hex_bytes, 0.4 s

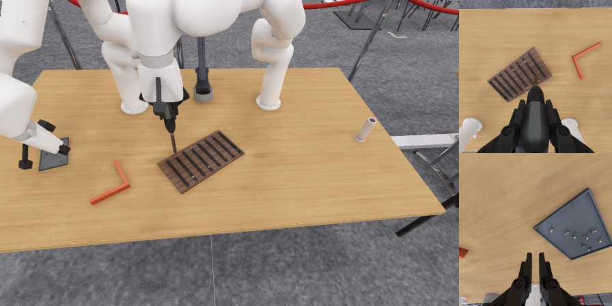R -574 681 562, 13 94 33, -93 1 36, 10. L -150 440 518, 1 100 1, -99 1 -11, 30. Camera 1514, 4 77 64, 100 -6 0

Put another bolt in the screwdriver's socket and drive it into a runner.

8CE9328F77D68387D1E30800800800800800800FFF
